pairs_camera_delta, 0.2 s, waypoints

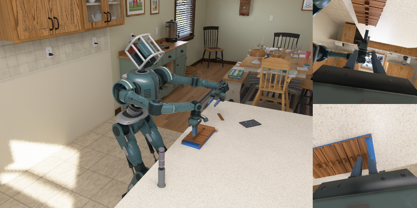R 264 205 1818, 2 93 38, -53 33 -78, 17. L 409 1 1944, -57 63 -52, 78 24 -58, 40. Base. Camera 985, 0 -92 -39

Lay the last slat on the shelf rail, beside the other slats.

R: rotation rx=-0.1 ry=+0.1 rz=-0.2 | L: position x=+3 y=+1 z=+7 rotation rx=-0.8 ry=+2.9 rz=-3.0 grip=+3 | base forward=+0 left=+0 turn_left=+0.0
